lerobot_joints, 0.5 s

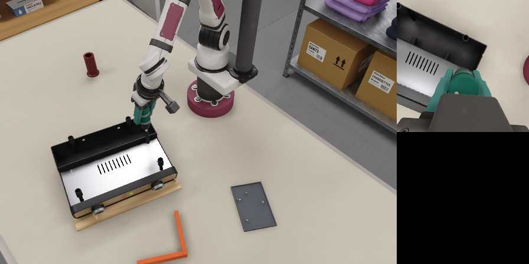R joints -21 14 117 -39 66 102, 316 46 180, 2 -31 -95, -100 -8 0, 35. Camera 691 695 970, -44 -48 -76, -75 66 1
{"j1.pos": -21.4, "j2.pos": 14.4, "j3.pos": 116.9, "j4.pos": -38.9, "j5.pos": 65.9, "j6.pos": 101.8, "grip.pos": 43}

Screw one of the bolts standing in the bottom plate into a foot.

{"j1.pos": -21.2, "j2.pos": 11.9, "j3.pos": 114.4, "j4.pos": -39.5, "j5.pos": 71.6, "j6.pos": 99.0, "grip.pos": 0}
